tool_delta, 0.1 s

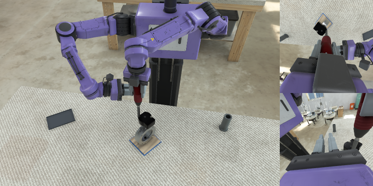R -31 720 723, 97 18 14, 14 0 -99, 18. L -25 646 632, 0 100 1, -96 -1 29, 35. Camera 1008, -2 72 70, 100 3 0

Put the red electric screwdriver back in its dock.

R500500500500500500500 L500500480500500500465
